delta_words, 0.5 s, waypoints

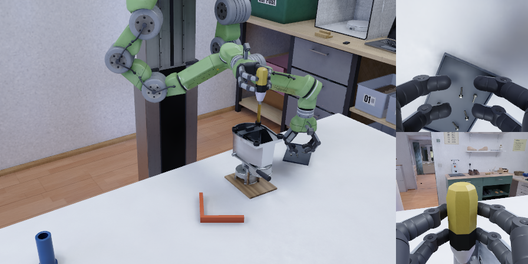R 212 493 1339, 35 7 -93, -94 -1 -35, 26, tips 18 -20 145, 18 22 146, -18 21 146, -18 -21 145. L 393 798 1436, 0 100 0, -100 0 -5, 24, tips 18 20 131, 18 -20 130, -18 -20 130, -18 20 130. Base. Camera 1597, 1 45 89, 100 -1 0

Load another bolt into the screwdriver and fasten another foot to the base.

R up 13 away 1 tipaway 0 close 14t501532484i501453470m501453470r501544474 L away 1t500499500i500500500m500501500r500499500 B500500500
